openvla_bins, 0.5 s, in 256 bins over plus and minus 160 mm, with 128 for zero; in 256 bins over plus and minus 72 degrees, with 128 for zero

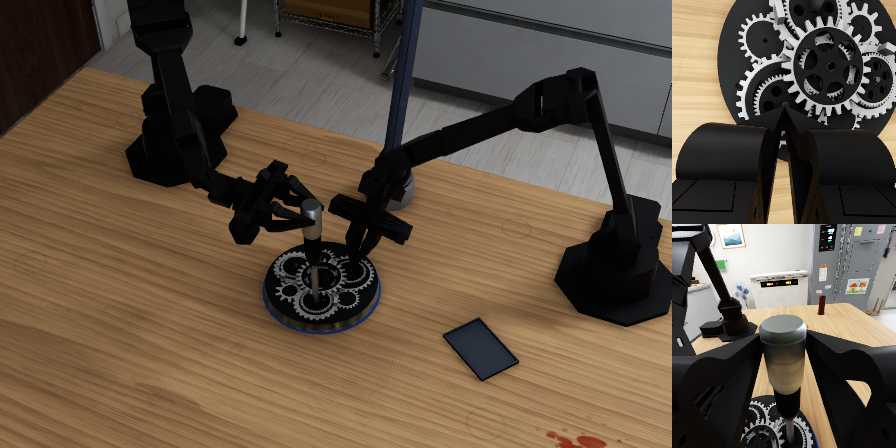R -38 -15 1473, 92 33 -20, -38 65 -66, 34. L 35 69 1671, -28 86 42, -88 -40 23, 0. Camera 1231, -1 -73 -68

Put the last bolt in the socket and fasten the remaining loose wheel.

127 129 127 129 128 127 94 128 128 128 128 128 128 0
